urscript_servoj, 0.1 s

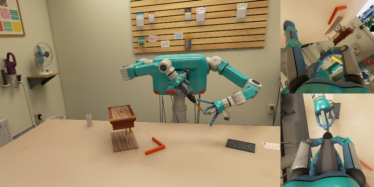R joints 84 34 -61 91 -79 66 -46, 459 45 305, -2 60 -80, 45 -71 -54, 25, tips 0 -19 122, 20 0 122, 0 19 123, -18 0 123. L joints 37 51 -39 94 -60 58 21, 461 143 175, 0 -91 -42, 100 0 0, 0, tips 0 5 111, 91 0 113, 0 -6 111, -91 0 113. Torso joints 453. Base. Camera 1654 -11 643, -95 -19 -27, -17 98 -7
servoj([1.4674, 0.5913, -1.0614, 1.5879, -1.3862, 1.1491, -0.7957]) # right
rq_move(205) # right
set_thumb([0.000, -0.019, 0.122]) # right
set_index([0.020, 0.000, 0.122]) # right
set_middle([0.000, 0.019, 0.123]) # right
set_ring([-0.018, 0.000, 0.123]) # right
servoj([0.6526, 0.8911, -0.6817, 1.6444, -1.0520, 1.0049, 0.3632]) # left
rq_move(255) # left
set_thumb([0.000, 0.005, 0.111]) # left
set_index([0.091, 0.000, 0.113]) # left
set_middle([0.000, -0.006, 0.111]) # left
set_ring([-0.091, 0.000, 0.113]) # left
set_torso([0.453])
set_base([0.000, 0.000, 0.0000])

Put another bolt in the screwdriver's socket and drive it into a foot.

servoj([1.4751, 0.6079, -1.0479, 1.5931, -1.3680, 1.1639, -0.7978]) # right
rq_move(235) # right
set_thumb([0.001, 0.006, 0.107]) # right
set_index([-0.014, -0.003, 0.098]) # right
set_middle([0.005, -0.015, 0.099]) # right
set_ring([0.012, -0.003, 0.103]) # right
set_thumb([0.000, 0.004, 0.110]) # left
set_middle([0.000, -0.003, 0.109]) # left
set_ring([-0.092, 0.000, 0.113]) # left
set_base([0.000, 0.000, 0.0001])
